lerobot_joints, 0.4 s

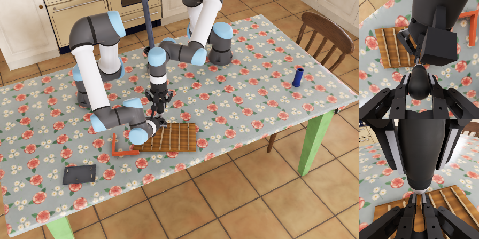R joints -2 26 101 74 56 23, 474 -168 868, -63 58 -51, 67 74 1, 9. L joints 44 28 78 108 90 14, 457 -152 955, 3 -2 -100, -51 -86 1, 35. Camera 1603 -565 2151, -62 28 -73, 42 91 -1
{"right_j1.pos": -2.2, "right_j2.pos": 26.2, "right_j3.pos": 100.6, "right_j4.pos": 74.2, "right_j5.pos": 56.1, "right_j6.pos": 22.8, "right_grip.pos": 11, "left_j1.pos": 44.3, "left_j2.pos": 27.8, "left_j3.pos": 78.2, "left_j4.pos": 108.1, "left_j5.pos": 90.4, "left_j6.pos": 13.8, "left_grip.pos": 41}

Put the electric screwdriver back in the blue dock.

{"right_j1.pos": -2.3, "right_j2.pos": 26.1, "right_j3.pos": 100.7, "right_j4.pos": 74.3, "right_j5.pos": 56.0, "right_j6.pos": 22.8, "right_grip.pos": 0, "left_j1.pos": 44.3, "left_j2.pos": 27.8, "left_j3.pos": 78.1, "left_j4.pos": 108.1, "left_j5.pos": 90.4, "left_j6.pos": 14.0, "left_grip.pos": 30}
